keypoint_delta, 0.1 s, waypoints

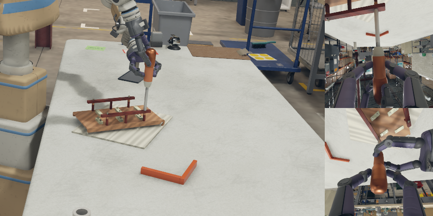R 3 492 1701, 44 90 -4, 13 -2 99, 29, tips 0 -23 145, 0 22 145. L 2 540 1706, 31 31 -90, 95 0 32, 23, tips 0 21 145, 0 -19 146. Base. Camera 739, 3 36 93, 100 -9 0

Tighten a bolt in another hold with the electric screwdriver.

R501501500501499513497500485t500522491i500468486 L499499500487500495515500504t500477490i500532484 B500501500
